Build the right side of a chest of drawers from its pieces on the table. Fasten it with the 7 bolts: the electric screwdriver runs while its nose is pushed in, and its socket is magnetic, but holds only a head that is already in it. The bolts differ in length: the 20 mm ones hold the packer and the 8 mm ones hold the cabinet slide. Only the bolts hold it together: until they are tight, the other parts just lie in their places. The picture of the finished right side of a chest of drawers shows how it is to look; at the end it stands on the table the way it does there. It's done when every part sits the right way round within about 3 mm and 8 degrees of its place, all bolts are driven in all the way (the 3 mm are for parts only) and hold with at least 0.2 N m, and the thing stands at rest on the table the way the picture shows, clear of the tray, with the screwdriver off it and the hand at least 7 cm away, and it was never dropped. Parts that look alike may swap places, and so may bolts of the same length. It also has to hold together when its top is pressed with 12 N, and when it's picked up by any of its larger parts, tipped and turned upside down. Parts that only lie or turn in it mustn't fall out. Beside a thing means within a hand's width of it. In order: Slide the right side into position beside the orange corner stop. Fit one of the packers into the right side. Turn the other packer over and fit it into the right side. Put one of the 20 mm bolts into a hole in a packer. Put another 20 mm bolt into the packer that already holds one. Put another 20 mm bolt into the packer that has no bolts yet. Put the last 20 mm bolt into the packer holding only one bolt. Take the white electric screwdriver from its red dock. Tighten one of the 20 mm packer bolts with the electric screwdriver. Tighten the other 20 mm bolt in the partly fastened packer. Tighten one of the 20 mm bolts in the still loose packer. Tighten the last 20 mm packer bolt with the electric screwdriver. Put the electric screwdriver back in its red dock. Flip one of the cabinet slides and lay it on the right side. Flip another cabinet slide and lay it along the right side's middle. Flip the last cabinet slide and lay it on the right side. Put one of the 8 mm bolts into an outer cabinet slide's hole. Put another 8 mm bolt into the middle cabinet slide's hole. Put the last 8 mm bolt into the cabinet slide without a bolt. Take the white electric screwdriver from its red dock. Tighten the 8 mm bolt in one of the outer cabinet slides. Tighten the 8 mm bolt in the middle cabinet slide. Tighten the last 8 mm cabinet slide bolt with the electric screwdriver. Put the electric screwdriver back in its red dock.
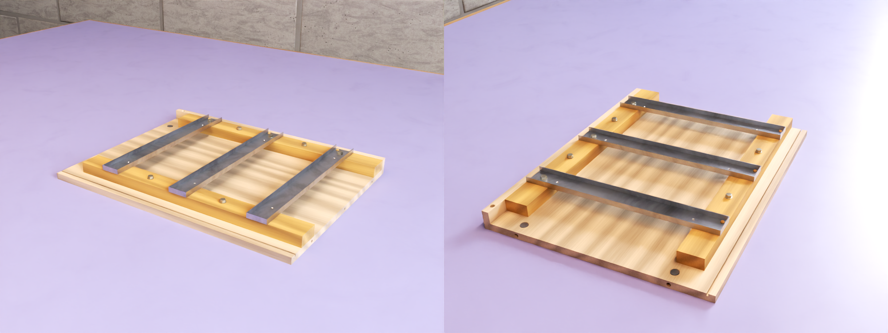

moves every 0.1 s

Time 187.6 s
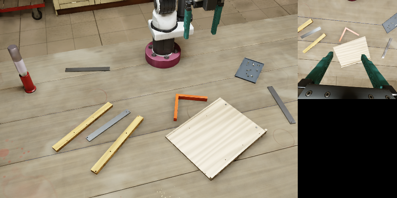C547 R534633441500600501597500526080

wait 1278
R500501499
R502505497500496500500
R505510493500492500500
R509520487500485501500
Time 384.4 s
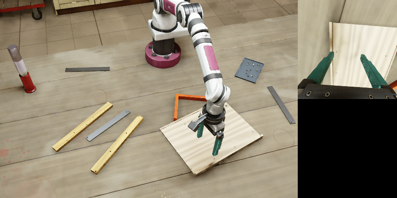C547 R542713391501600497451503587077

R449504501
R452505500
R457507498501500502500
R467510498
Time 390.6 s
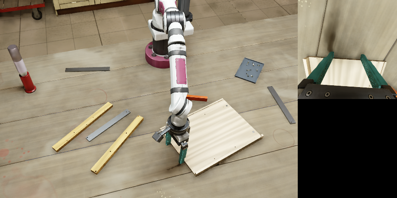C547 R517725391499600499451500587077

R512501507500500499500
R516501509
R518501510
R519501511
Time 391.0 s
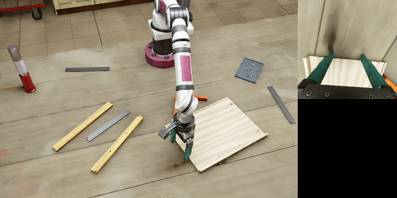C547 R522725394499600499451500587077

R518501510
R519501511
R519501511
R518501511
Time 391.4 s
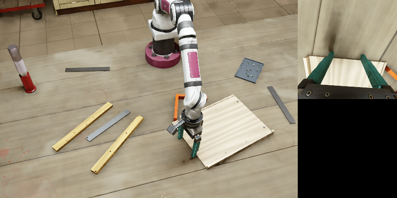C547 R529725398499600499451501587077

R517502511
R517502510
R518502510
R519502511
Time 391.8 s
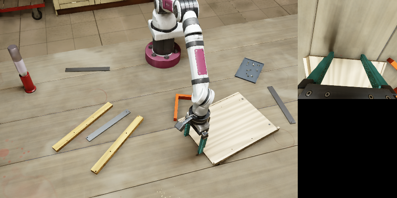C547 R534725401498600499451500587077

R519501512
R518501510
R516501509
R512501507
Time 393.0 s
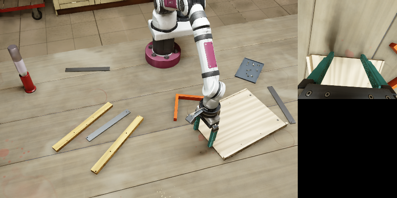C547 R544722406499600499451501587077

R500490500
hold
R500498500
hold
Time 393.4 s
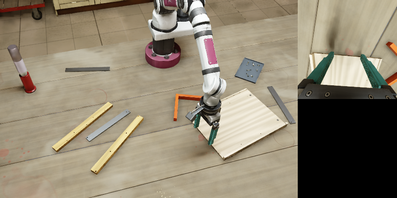C547 R544719406499600499451501587077

hold
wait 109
R500498500
R500495500
R500492500
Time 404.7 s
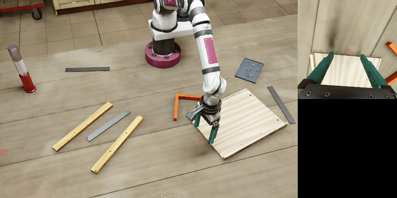C547 R544718406499600499451501587077

R502490498
R505488496
R513489491
R522492485499501499460
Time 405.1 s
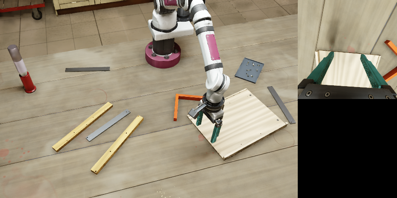C547 R546714404499600499451501587077

R530497477497501498460
R537502470495501497460
R536505469495501497463
R531507474495501497500
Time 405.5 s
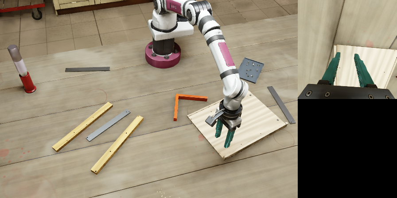C547 R560714394502600495453505588032

R521508481495500497500
R512508488
R505505494498500499500
hold
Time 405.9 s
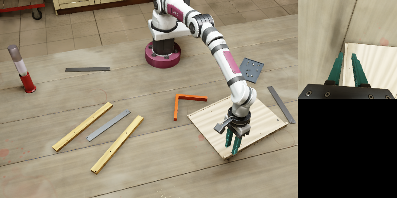C547 R566716389504599491453510588024

hold
hold
hold
R500501500
hold
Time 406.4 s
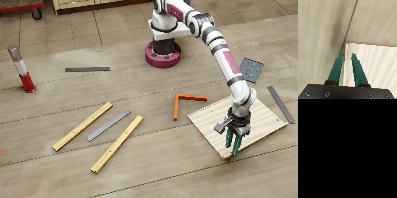C547 R566717388504599490453511588024

hold
hold
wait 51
R500502499
R500506499
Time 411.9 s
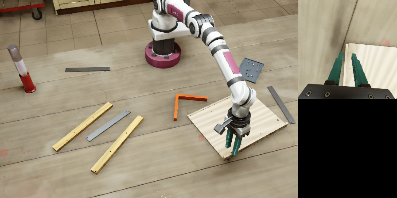C547 R566717388504599490453511588024

R501510499
R501513498
R501512498
R500509498
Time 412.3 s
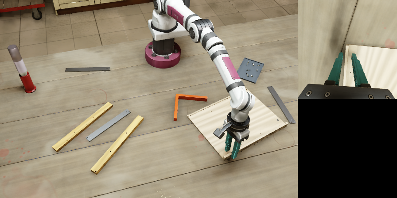C547 R566722388504599490453511588024

R500505499
hold
hold
R500500500500500500476
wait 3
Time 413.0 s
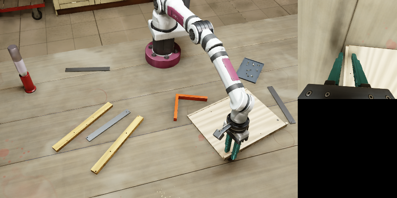C547 R566723388504599490453511588024

hold
hold
hold
hold
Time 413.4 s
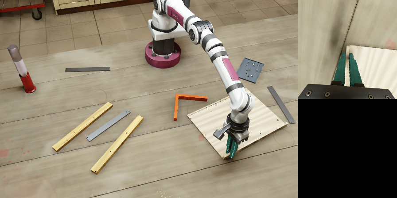C547 R566723388504599490453510588008

R501500500
hold
hold
hold
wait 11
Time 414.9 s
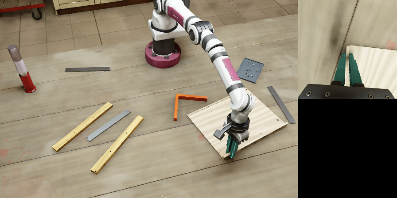C547 R566723388504599491452510587008

R500500501
R500500502
R500500504499502499500
R499499506
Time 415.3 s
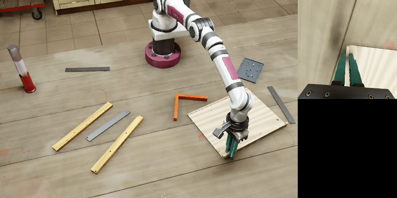C547 R566723389504599490453511588008

R499499508
R498500509500501500500
R497499509500502500500
R494499507500503500500
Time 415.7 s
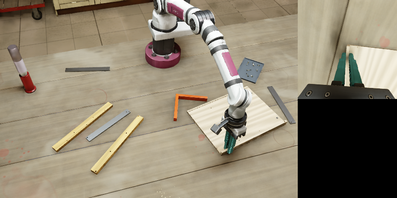C547 R564723392504599490455511589008

R490500505500504499500
R487500502500506499500
R484500500500507500500
R482500499499508500500
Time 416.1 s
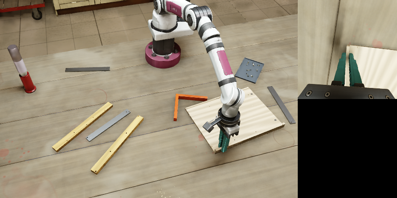C547 R559723393504600491463510592008

R481500499499509501500
R481500499499510501500
R481499500499510500500
R481499500499509500500
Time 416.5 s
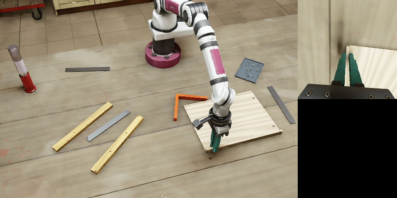C547 R551723393502599490475511596008

R481499500499509500500
R481499501500509500500
R481500502500509500500
R482500503499509501500
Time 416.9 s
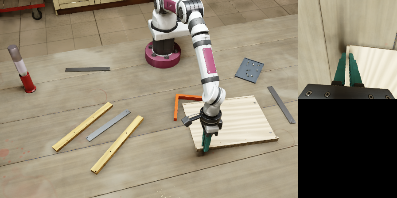C547 R543723394501599490487510599008

R482500503499509501500
R482499503499509500500
R483499504500509500500
R484499505499509500500
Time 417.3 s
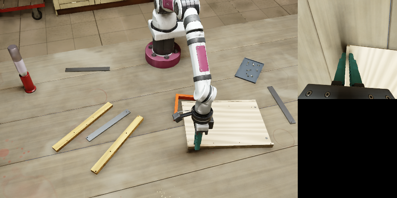C547 R536722396500599490499510599008

R486500505500508500500
R488500504499506501500
R489500504499506501500
R491501504499505500500
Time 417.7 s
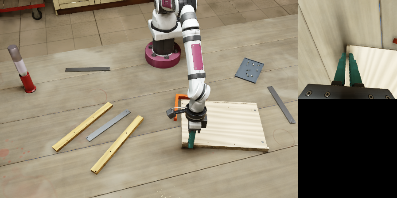C547 R531723398498599489508511599008

R492501503500504500500
R493500502500504500500
R494500501
hold
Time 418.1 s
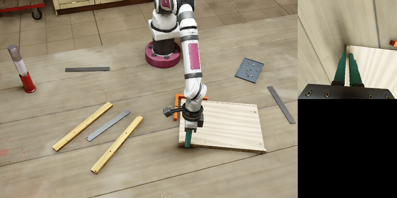C547 R529723399498600490512510599008

R498501500499501500500
hold
hold
hold
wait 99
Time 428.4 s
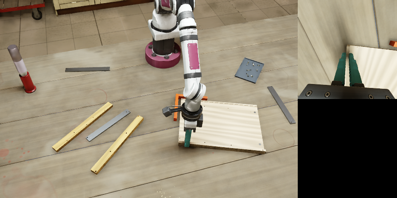C547 R528723399499599490512510599008

R500501499499500501516
hold
hold
R500500500
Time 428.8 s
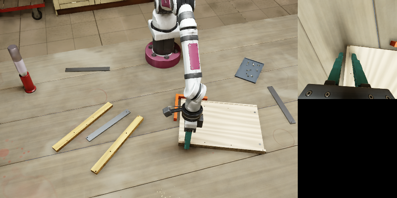C547 R528723399498599489512511599024

hold
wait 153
R500499500
R500497500
R500493501
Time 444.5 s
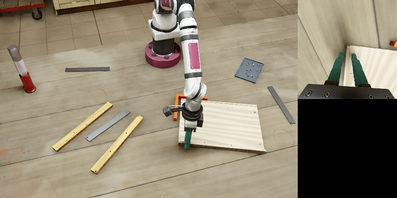C547 R528722399498599489512511599024

R499488502500501500500
R497484502500502500500
R490483503500506500500
R481486505501511500514
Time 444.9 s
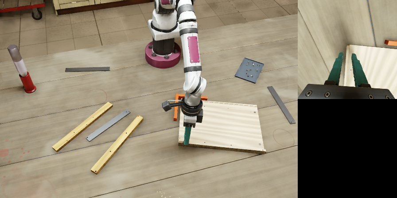C547 R527716400497599489516511598024

R471491507501517500500
R462495509502523499500
R454497511502529499500
R449498511502533500500
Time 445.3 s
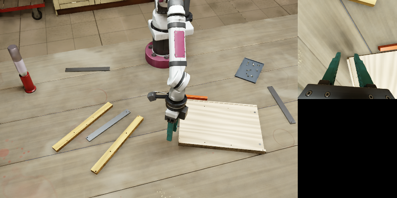C547 R512714403496600492546509588038

R446499511502535500500
R445500512502536499500
R445499513502537499500
R445498513502537500500
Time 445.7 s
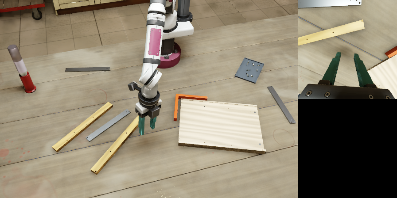C547 R490713408495600496583506555038

R446499513501537500500
R445500512501537499500
R445502512501536499500
R445503512501535499500
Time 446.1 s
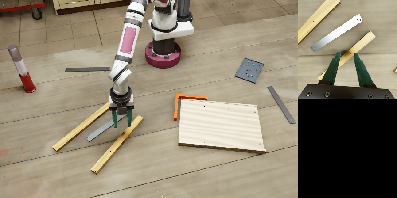C547 R467713413497600500600503506038

R446504512500535500500
R446504512500534500500
R448504512500533499500
R451505512499530499500
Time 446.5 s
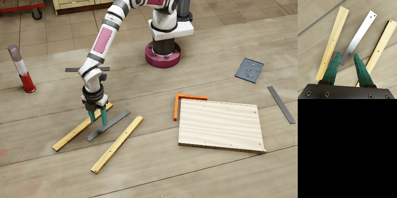C547 R446714417500600502591501458038

R460507509499525500500
R470508507500518501500
R482507504500511501500
R491506501
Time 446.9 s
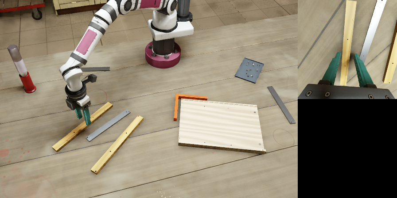C547 R433717420500600501576500435038

hold
hold
R500500500500500500500
hold
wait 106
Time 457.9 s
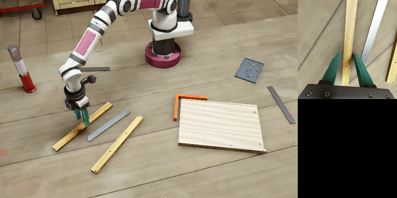C547 R432718420500600501575500434038

R500502500
R500505499
R501509499
R501512500500501500500
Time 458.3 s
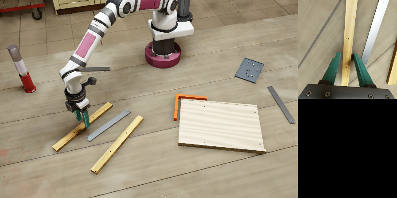C547 R432721420500600501575501434038

R501513501
R500511501
R500508500
R500505500
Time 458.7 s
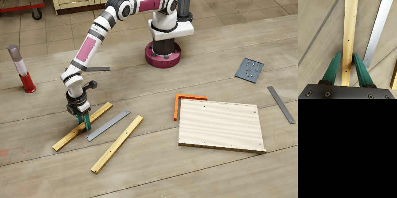C547 R432725420500600501575501434038

R500503500
hold
hold
R500500500500500500494
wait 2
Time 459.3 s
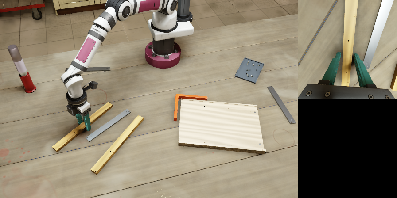C547 R432725420500600501575500434038

hold
R500500500500500500494
hold
R500500500500500500494
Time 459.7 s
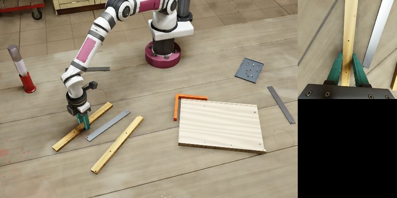C547 R432725420500600501575500434026

hold
R500500500500500500494
hold
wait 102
R500498500
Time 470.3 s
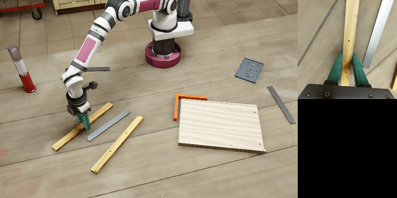C547 R432725420500600501575500434025

R500495500
R500489500
R500483500
R501479500500499500500
